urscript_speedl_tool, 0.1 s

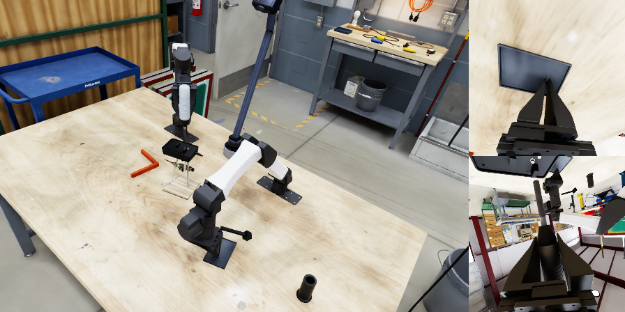R -124 590 990, 16 42 -89, 98 0 17, 36. L 22 902 655, 0 100 0, -29 0 -96, 6. Camera 921, 5 60 80, 100 -9 0

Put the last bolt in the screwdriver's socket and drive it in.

speedl(in_tool([0.000, 0.000, 0.000, 0.00, 0.00, 0.00]), a=5) # right
rq_move(168) # right
speedl(in_tool([0.000, 0.000, 0.000, 0.00, 0.00, 0.00]), a=5) # left
rq_move(255) # left
